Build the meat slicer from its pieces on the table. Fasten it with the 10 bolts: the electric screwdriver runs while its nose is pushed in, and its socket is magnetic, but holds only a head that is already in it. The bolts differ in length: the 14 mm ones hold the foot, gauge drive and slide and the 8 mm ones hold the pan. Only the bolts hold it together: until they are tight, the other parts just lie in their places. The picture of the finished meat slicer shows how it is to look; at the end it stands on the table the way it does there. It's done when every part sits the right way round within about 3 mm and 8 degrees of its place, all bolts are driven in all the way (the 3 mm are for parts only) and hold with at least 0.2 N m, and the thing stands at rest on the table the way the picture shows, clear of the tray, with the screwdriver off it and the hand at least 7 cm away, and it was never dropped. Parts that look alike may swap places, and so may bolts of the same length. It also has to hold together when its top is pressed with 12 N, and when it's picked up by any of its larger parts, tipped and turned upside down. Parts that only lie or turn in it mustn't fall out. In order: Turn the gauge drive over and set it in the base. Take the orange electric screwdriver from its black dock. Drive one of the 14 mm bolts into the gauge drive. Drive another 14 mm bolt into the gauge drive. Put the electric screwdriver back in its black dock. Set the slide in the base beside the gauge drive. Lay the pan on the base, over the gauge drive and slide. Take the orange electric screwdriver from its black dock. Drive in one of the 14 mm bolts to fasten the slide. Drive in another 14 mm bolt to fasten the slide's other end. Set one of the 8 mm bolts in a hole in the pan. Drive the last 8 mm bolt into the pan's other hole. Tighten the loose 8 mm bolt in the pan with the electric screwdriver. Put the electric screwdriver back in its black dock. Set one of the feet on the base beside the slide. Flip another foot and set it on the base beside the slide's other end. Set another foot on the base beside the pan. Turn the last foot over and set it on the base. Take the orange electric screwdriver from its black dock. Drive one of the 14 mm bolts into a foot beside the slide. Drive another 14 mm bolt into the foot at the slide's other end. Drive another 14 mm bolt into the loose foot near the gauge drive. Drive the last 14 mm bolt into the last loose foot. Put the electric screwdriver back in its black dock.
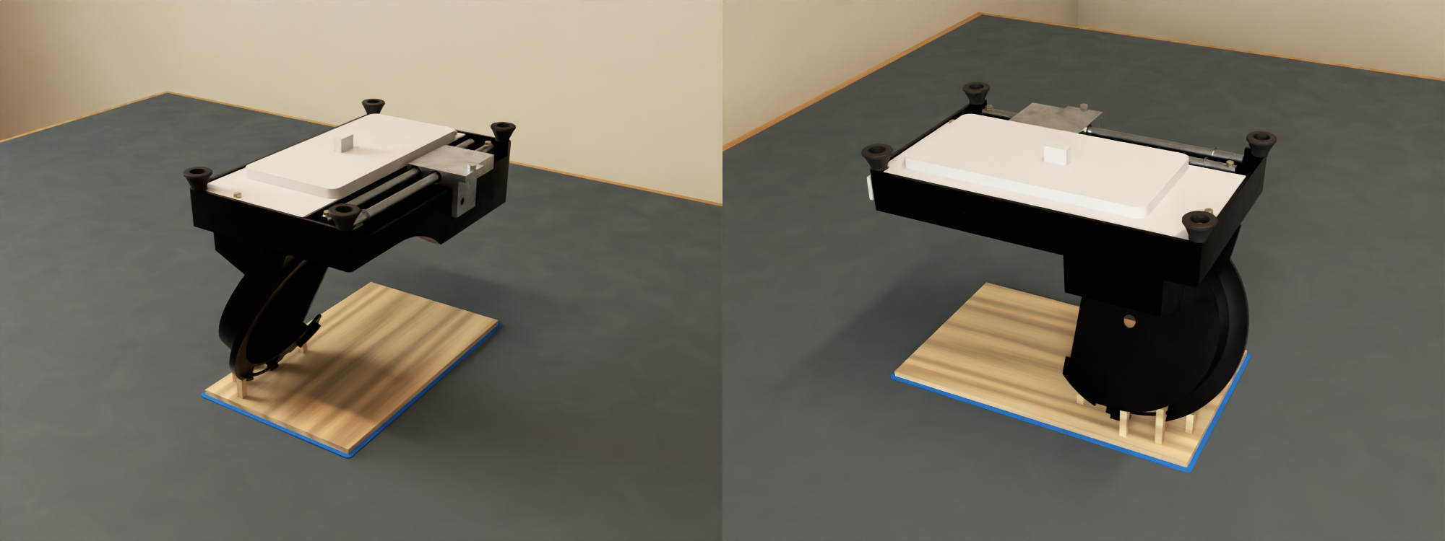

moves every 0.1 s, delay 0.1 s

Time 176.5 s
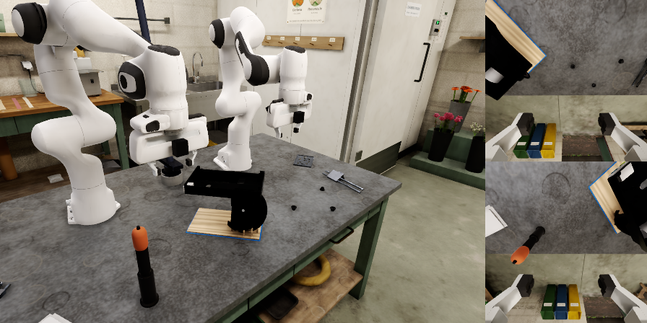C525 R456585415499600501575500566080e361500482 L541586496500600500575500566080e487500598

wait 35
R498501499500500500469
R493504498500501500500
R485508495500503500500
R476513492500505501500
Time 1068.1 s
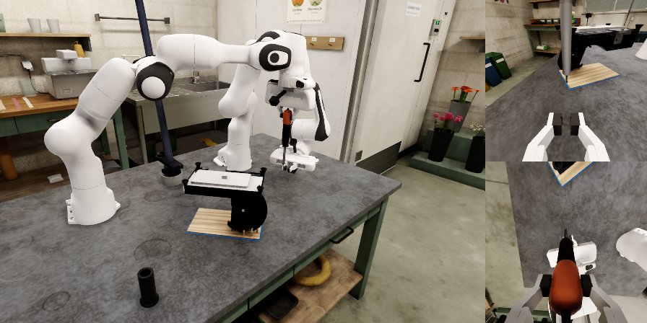C525 R541576514498600497425501566034e426536489 L546634522453516413412502548010e532512578

hold
hold
hold
hold
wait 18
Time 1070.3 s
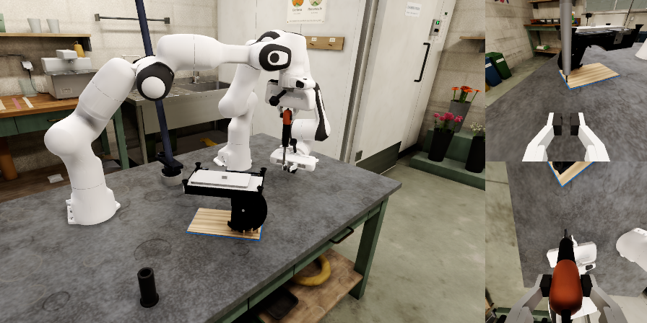C525 R541576514498600497425501566034e426536489 L546634522453516413412502548010e532512578

hold
hold
hold
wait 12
R499498499 L501500502501500501504
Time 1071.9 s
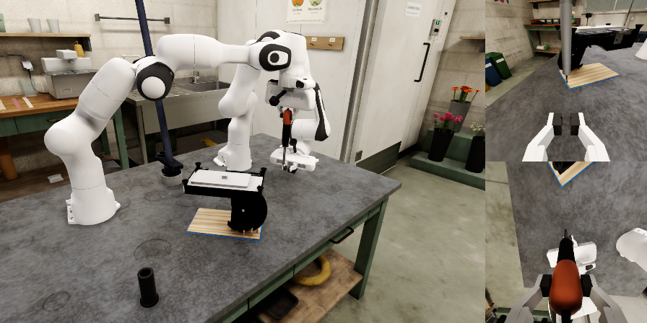C525 R541576514498600497425501566034e426536489 L546634522453516413412502548010e532512578

R495495498500499500500 L502499507504500501500
R488489495500498500500 L506498515508500502500
R477482492500497500500 L510496527513500504500
R468477489499496499500 L513496537518500505500
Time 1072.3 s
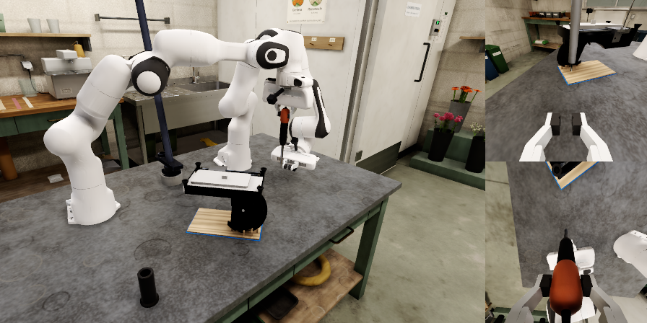C525 R536573513498600497423501563034e421529486 L549633529452524415412493548014e529509582

R462474487499494499500 L514496544522500505500
R459474485499492500500 L514498546524500506500
R458477483499490501500 L515500546524498505500
R457480483498489500500 L516503546524497504500
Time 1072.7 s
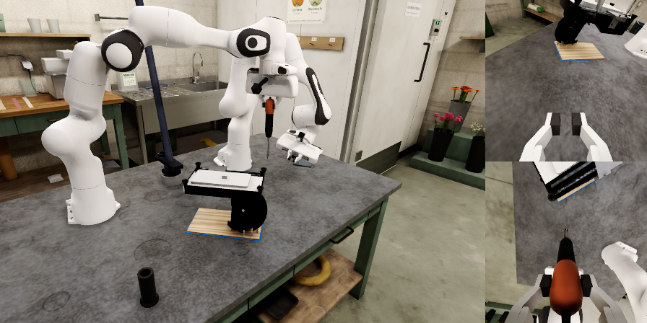C525 R519563507500600495416502554034e402512483 L556632547451547427413472540014e520504591

R455482485498488500500 L517504547524496503500
R454483487498486501500 L516505548524496502500
R454485487497483502500 L516506548523495501500
R454486485497482501500 L515507547523494500500
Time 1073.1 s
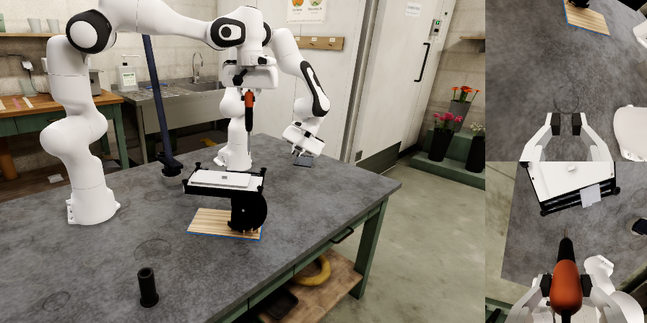C525 R499557502501600492406503534034e381503483 L564634567454568443411459522014e515503597

R454489485498481501500 L515509547522493498500
R455492484499479502500 L515511547522493497500
R456495483500477503500e454497498 L515513548521492496500
R456497482501476502500 L515513547520491495500
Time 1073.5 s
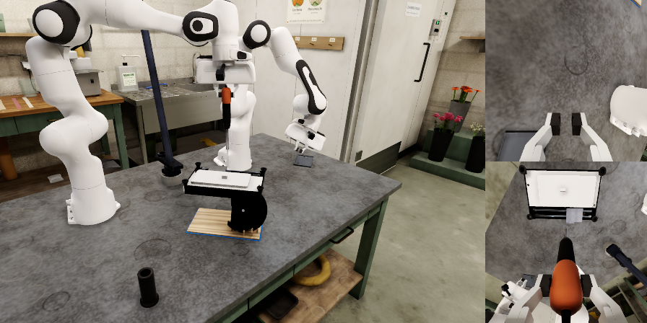C525 R480554496502600491400502503034e360500485 L571638587463585462408460499014e514502599

R454500483502476502500 L515513547519490494500
R457503485503477502500 L516513547518490493500
R467505488503481502500 L516514547517491491500
R479506493502487502500 L516514546516491491500
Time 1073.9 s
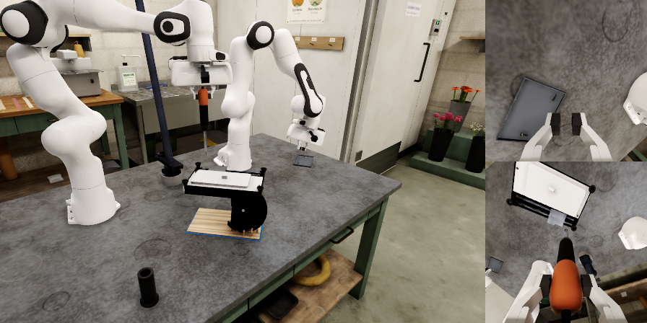C525 R462555491503600496405501469034e341502484 L579643606477595480407473477014e518503600

R489505497501493502500 L516515546514490490500
R495503500 L517516545513490489500
R498501500 L515518542511491490500
L512517535509492491500
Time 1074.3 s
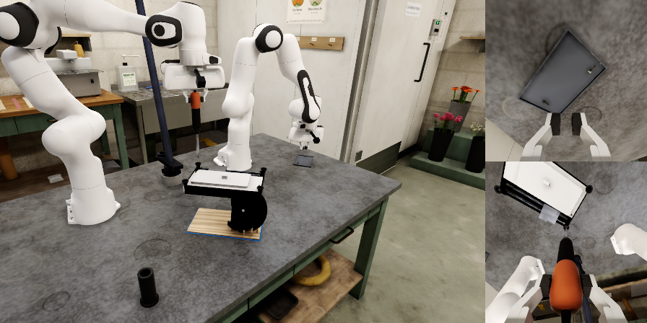C525 R459557490501600497407500463034e338503483 L586649624494600494409492460014e528507599

L508513525507495494500
L504508515505497496500
L502504506
hold
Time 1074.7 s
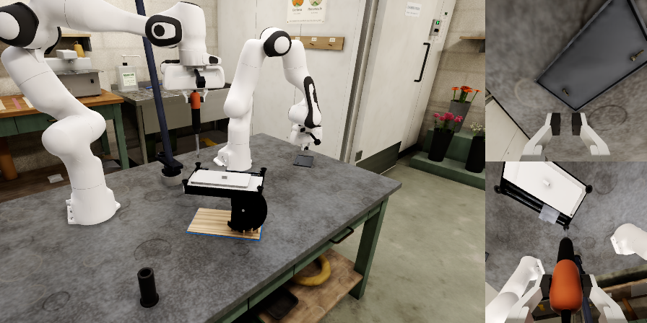C525 R459557490501600497407500463034e338503483 L589653631501600500411501455014e534510598

hold
hold
hold
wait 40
R500500500 L501501499
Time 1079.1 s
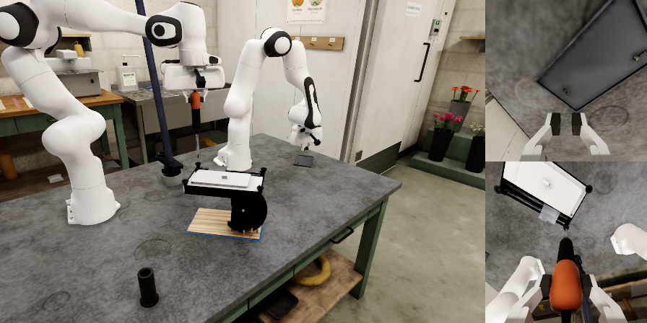C525 R459557490501600497407500464034e338503483 L589653631501600501411501455014e534510598

R499504500 L503505497
R499508500 L504511494
R500513501 L505516492500499500500
R500514502 L506517492
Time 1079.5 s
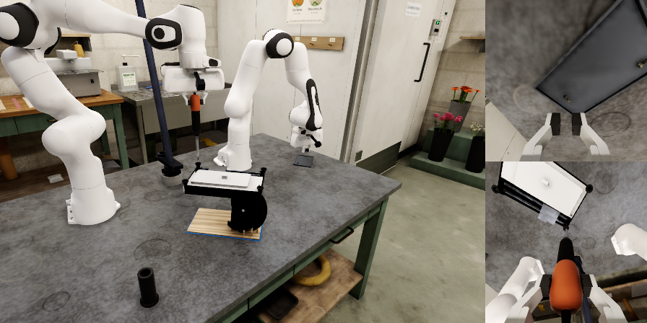C525 R459560490501600497407500464034e338503483 L590657629501600501411501455014e539513597

R500511501 L504516495
R500506500 L501512498
R499503500 L500508499
L501504500
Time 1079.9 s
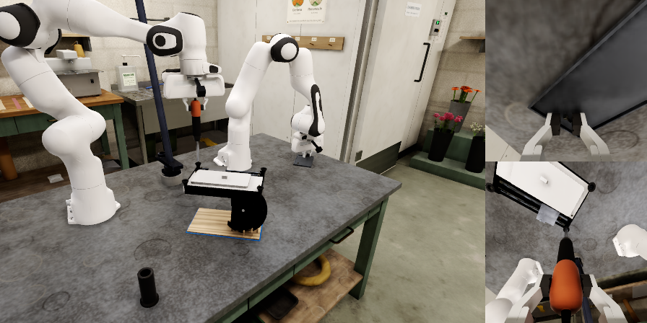C525 R458564491501600497407500464034e338503483 L591663627501600501411501454014e544517598

R500500501 L501503500
R500501500
R500502500
hold
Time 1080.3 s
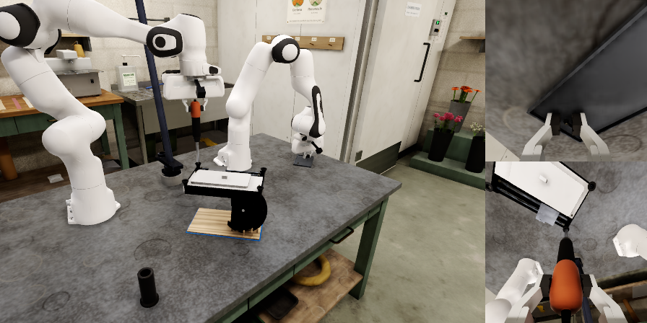C525 R458565491501600497407500464034e338503483 L592664627501600501411501454014e545517598

R500500500
hold
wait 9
R499499499
R499500499
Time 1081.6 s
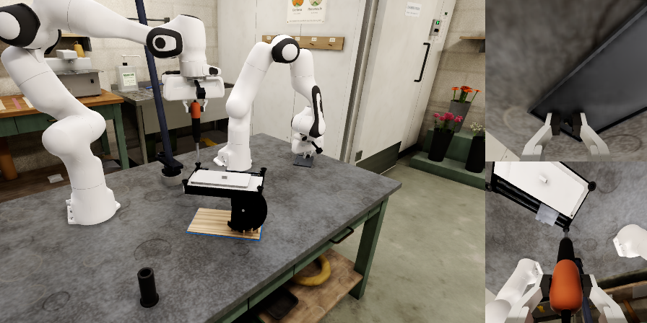C525 R458565491501600497407500464034e338503483 L592664627501600501411501454014e545517598

R500501500
hold
R500501501
R499501500
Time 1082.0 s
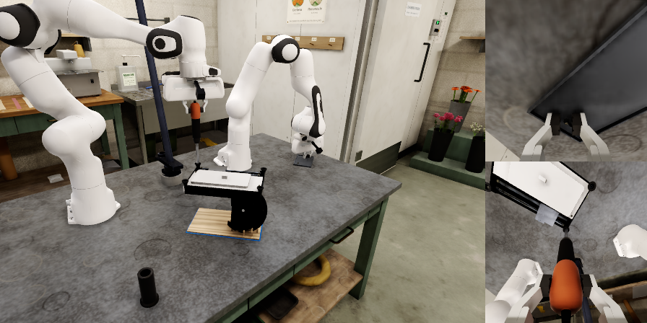C525 R458566491501600497407500464034e338503483 L592664627501600501411501454014e545517598

hold
hold
hold
hold
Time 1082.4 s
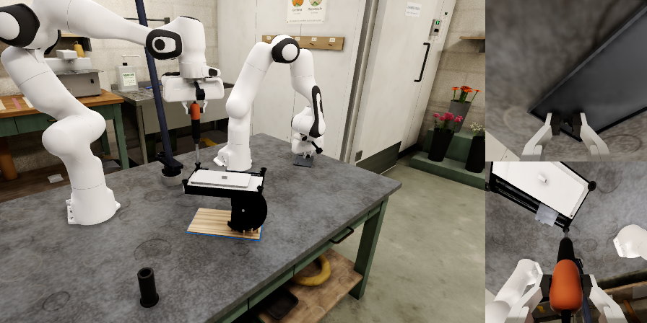C525 R458566491501600497407500464034e338503483 L592664627501600501411501454014e545517598

hold
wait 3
R500500500 L500500500500500500486
R500501500
R500502500
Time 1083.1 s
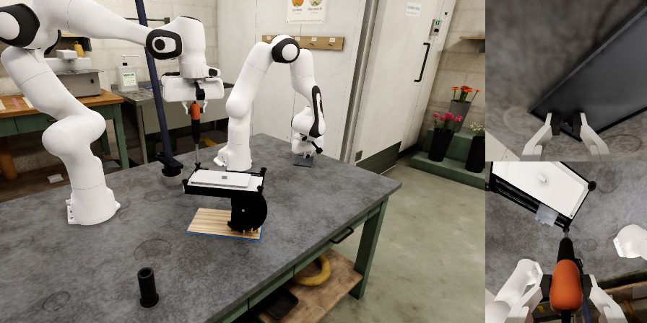C525 R458566491501600497407500464034e338503483 L592664627501600501411501454010e545517598

R500504501
hold
R501503501
R501503501
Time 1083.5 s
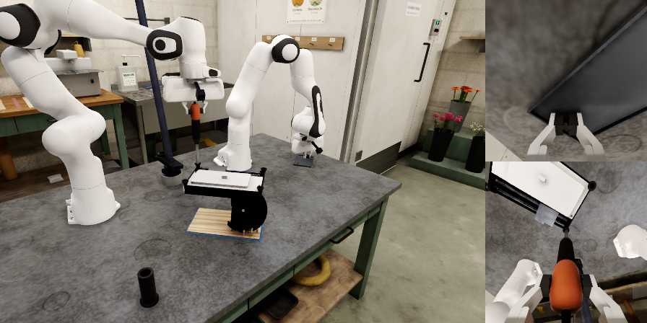C525 R458567491501600497407500463034e338503483 L592664627501600501411501454006e545517598

hold
hold
R500503500
hold
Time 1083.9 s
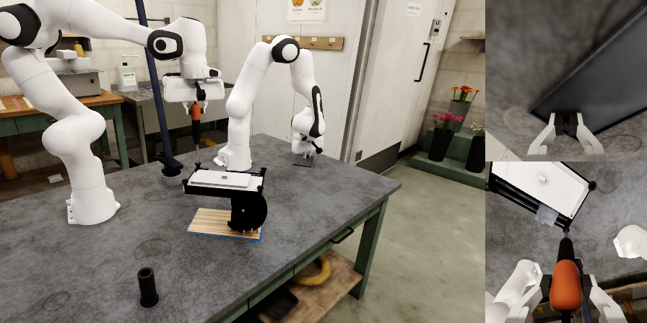C525 R458567491501600496407499463034e339502483 L592664627501600501411501454006e545517598

hold
R500503500
hold
hold
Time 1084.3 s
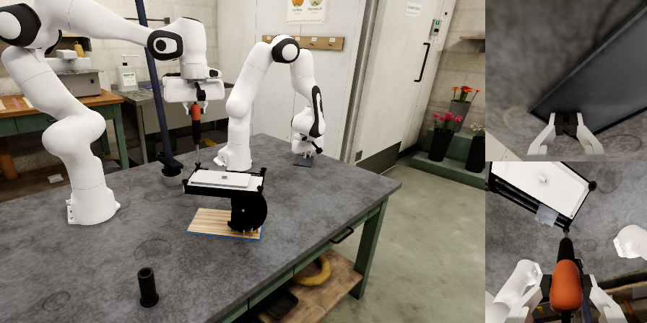C525 R458567491501600497407499463034e339502483 L592664627501600501411501454006e545517598

R500503500
hold
hold
R499503500
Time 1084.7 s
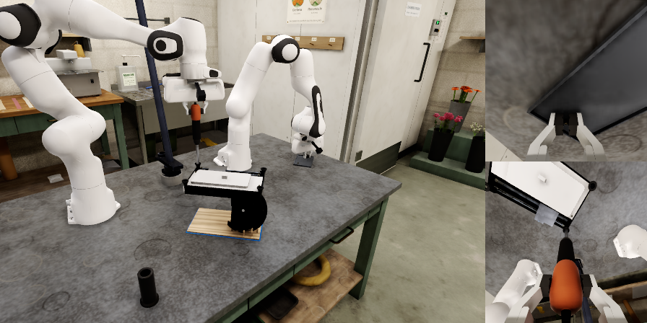C525 R458567491501600497407499463034e339502483 L592664627501600501411501454006e545517598

hold
R499503500
R500504500
hold
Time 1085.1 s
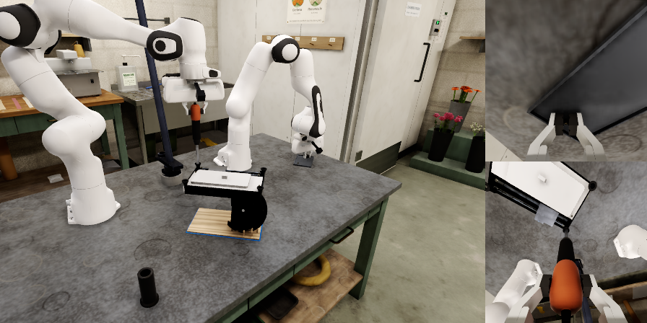C525 R458567491501600497407500463034e338503483 L592664627501600501411501454006e545517598

hold
hold
hold
hold
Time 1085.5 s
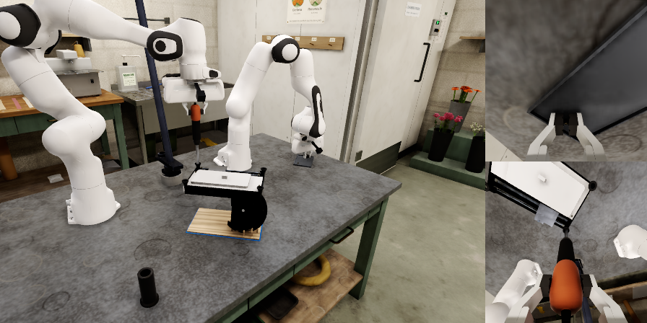C525 R458568491501600497407500463034e339503483 L592664627501600501411501454006e545517598

hold
hold
R499504500
hold
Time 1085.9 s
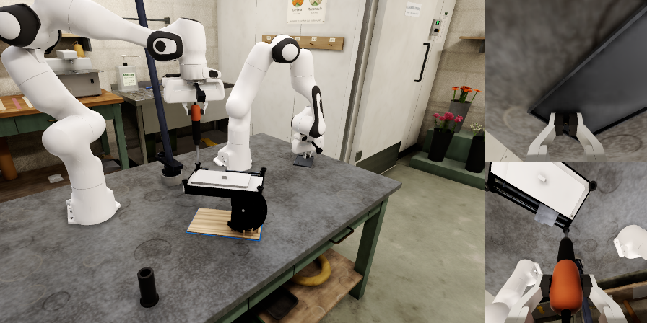C525 R458568491501600497407500463034e338503483 L592664627501600501411501454006e545517598

hold
hold
hold
hold
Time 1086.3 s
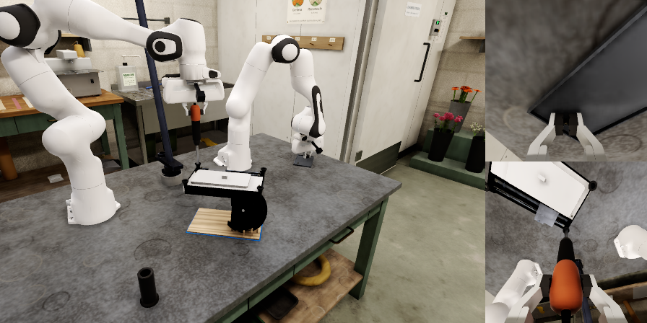C525 R458568491501600497407500463034e338503483 L592664627501600501411501454006e545517598

R500504500
hold
hold
R500503500
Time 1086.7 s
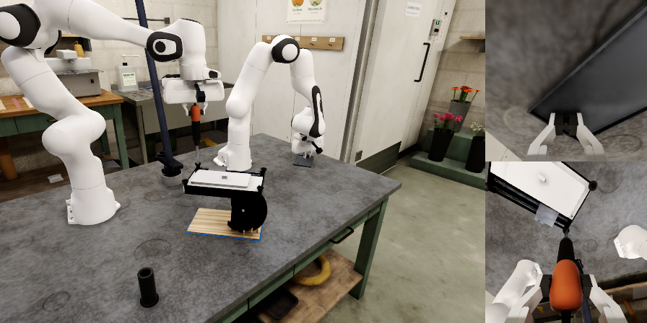C525 R458568491501600497407500463034e338503483 L592664627501600501411501454006e545517598

hold
R500504500
hold
hold
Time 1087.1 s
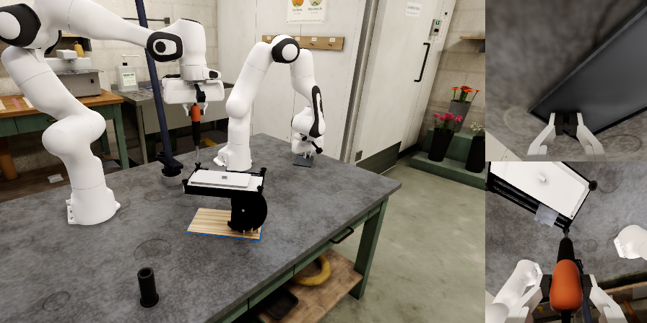C525 R458568491501600497407500463034e339503483 L592664627501600501411501454006e545517598

R499503501
hold
hold
R500504500
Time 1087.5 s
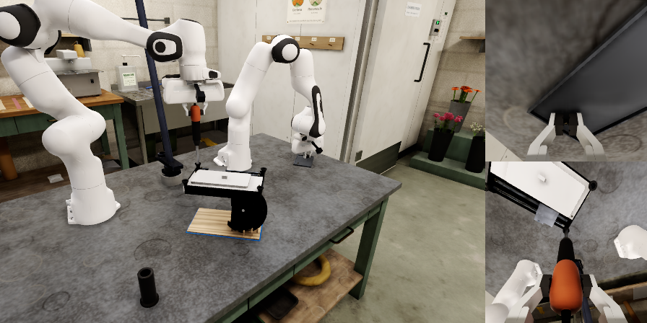C525 R458568491501600497407500463034e338503483 L592664627501600501411501454006e545517598

hold
hold
R500503500
hold
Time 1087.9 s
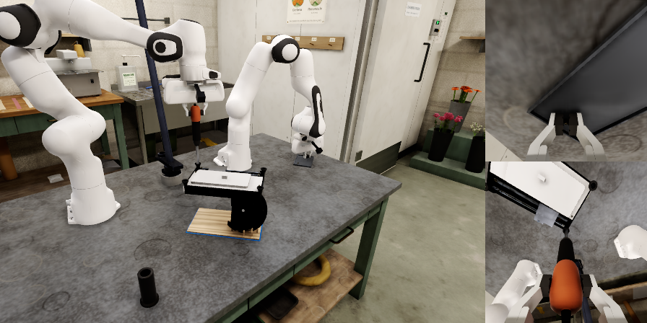C525 R458568491501600497407500463034e339503483 L592664627501600501411501454006e545517598

hold
hold
hold
hold
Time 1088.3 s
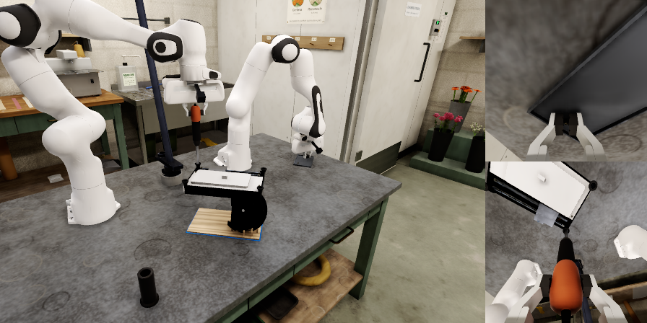C525 R458568491501600497407500463034e339503483 L592664627501600501411501454006e545517598

R500504500
hold
hold
hold
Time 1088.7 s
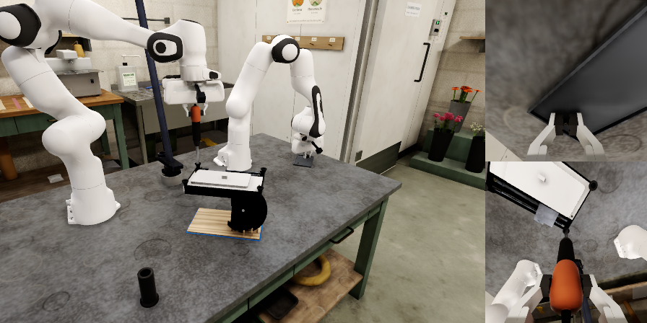C525 R458569491501600497407500463034e339502483 L592664627501600501411501454006e545517598

hold
hold
R499503500
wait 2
R500504500
hold
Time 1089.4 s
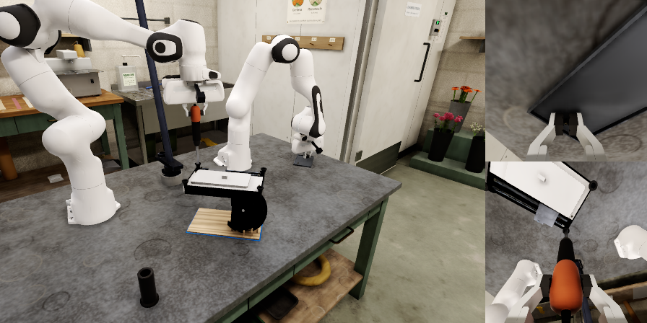C525 R458569491501600497407500463034e338503483 L592664627501600501411501454006e545517598

R500502500
R500500500
R500499500
R500499500
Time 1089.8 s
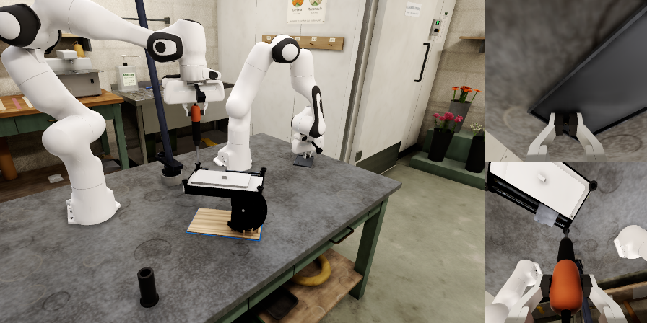C525 R458568491501600497407500463034e339503483 L592664627501600501411501454006e545517598

R500499500
hold
hold
hold
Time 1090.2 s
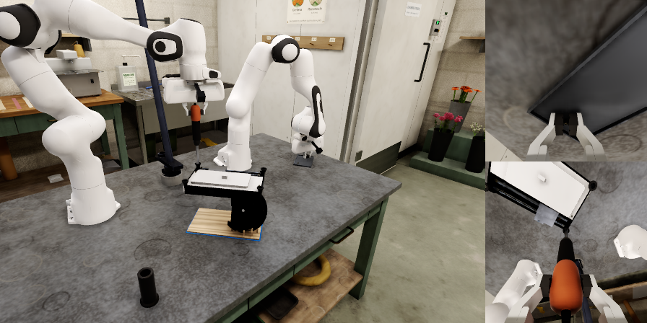C525 R458568491501600497407500464034e338503483 L592664627501600501411501454006e545517598

hold
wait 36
L500499500
L499497500
L499495497
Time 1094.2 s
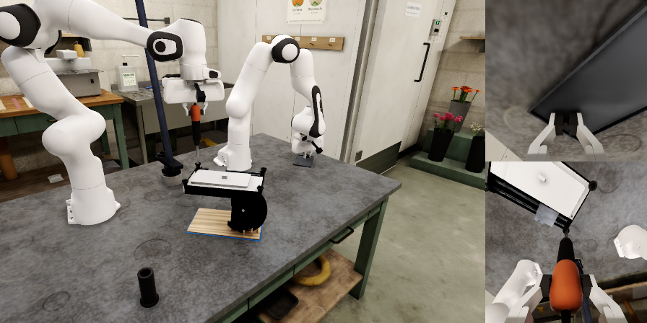C525 R458568491501600497407500464034e339503483 L591663627501600501411501454006e544517598

L500494493
L500496491
L499500492
L500503494
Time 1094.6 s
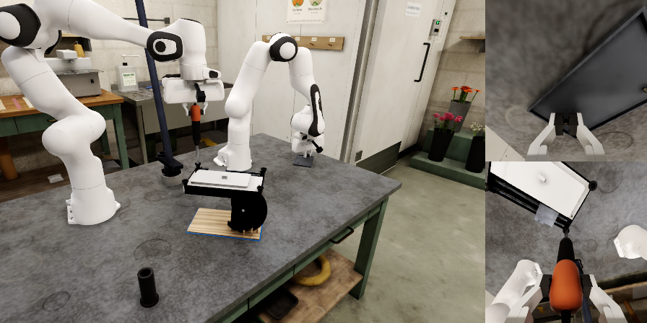C525 R458568491501600497407500464034e339503483 L591662624501600501411501454006e542515596

L500505496
L500505499
L500504501
L500502501500500500514
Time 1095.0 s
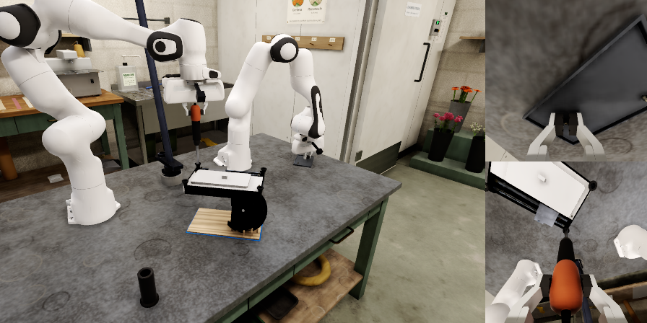C525 R458568491501600497407500464034e338503483 L591663624501600501411501454006e544517596

L500501500500500500506
hold
hold
hold
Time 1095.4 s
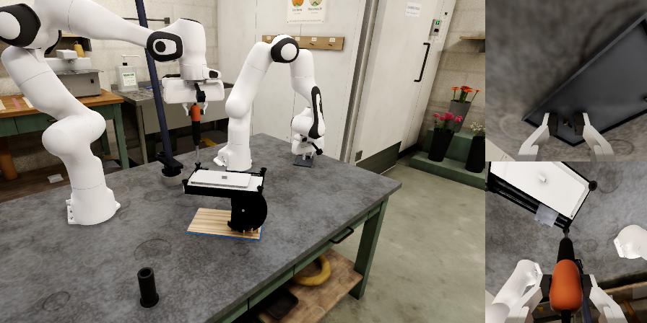C525 R458568491501600497407500464034e339503483 L591664624501600501411501454012e544517596

hold
hold
hold
hold
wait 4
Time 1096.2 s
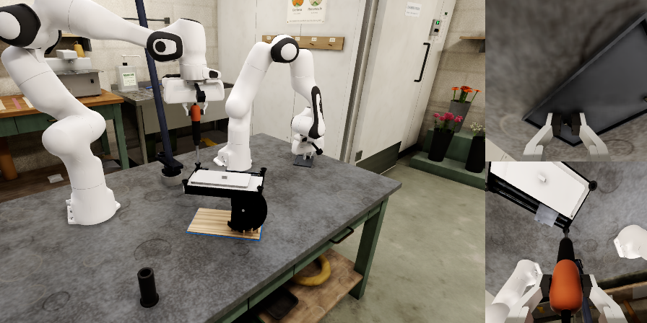C525 R458568491501600497407500464034e339503483 L591664624501600501411501454012e544517596

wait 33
L500498500
L500495500
L499490502500498500503
L496485504500496500500
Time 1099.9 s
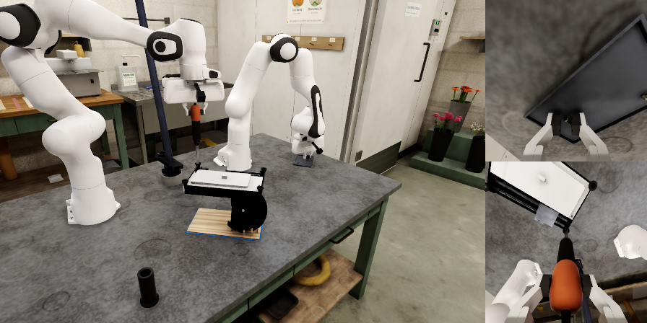C525 R458568491501600497407500464034e339503483 L591662624501600501411501453013e542515596

L491482508500491500497
L486483513500486500500
L485488515500485500500
L489493512500488500500
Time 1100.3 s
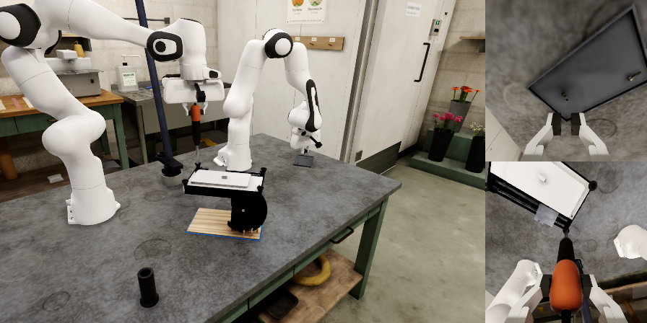C525 R458568491501600497407500464034e339503483 L586655629501600501421501439010e535511596

L493497507500492500500
hold
hold
hold
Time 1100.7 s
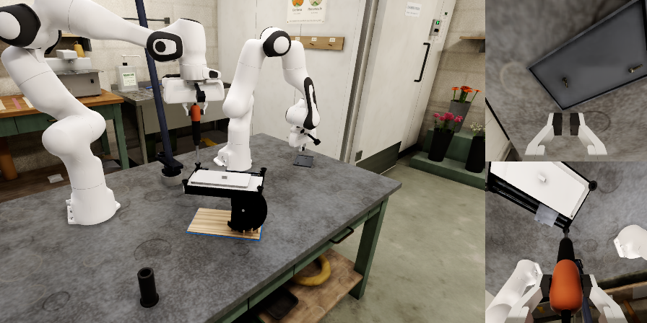C525 R458568491501600497407500464034e339503483 L584654631501600501425501433010e533510597

L500500500
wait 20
L501501499500497500500
L503504498500494501500
L505509495500490501500
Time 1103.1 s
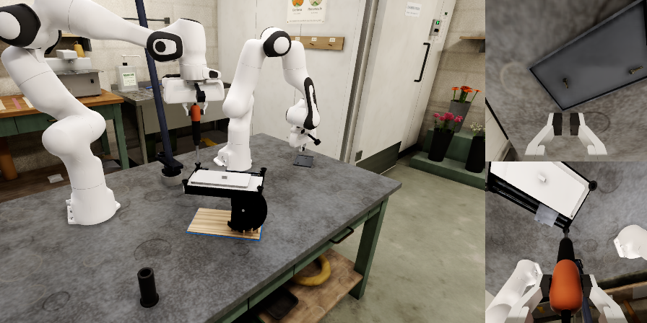C525 R458568491501600497407500464034e339503483 L585655630501600501428501430010e534510596

L505512493500487501500
L505514493500487500500
L504514495500490500500
L502512497500495500500
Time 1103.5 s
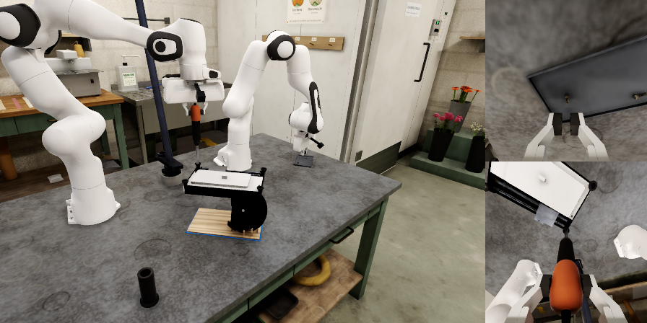C525 R458568491501600497407500463034e339503483 L587660627499600501442500419010e541515594

L502508498
L501506499
L500505500500500500500
L500503501
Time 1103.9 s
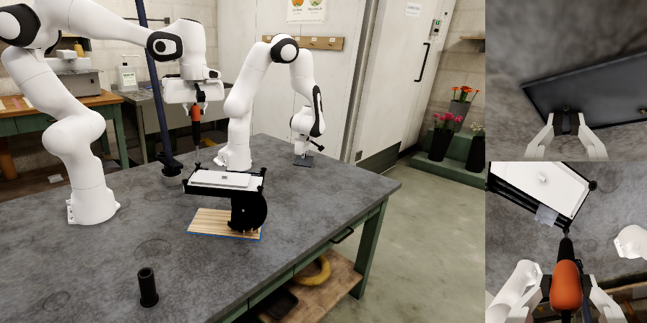C525 R458568491501600497407500464034e339503483 L587663627500600501443501418010e544517594

L500502501
hold
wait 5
L500499500
L500499501
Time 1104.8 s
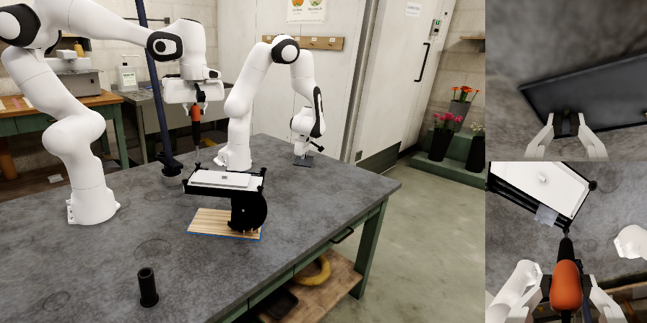C525 R458568491501600497407500464034e339503483 L587664627500600501443501418010e544517594

hold
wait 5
L500499500500500500491
hold
hold
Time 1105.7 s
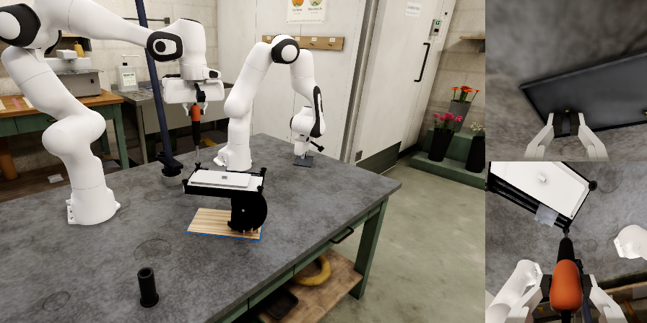C525 R458568491501600497407500464034e339503483 L587663627500600501443501418004e544517594

hold
hold
L500500500
hold
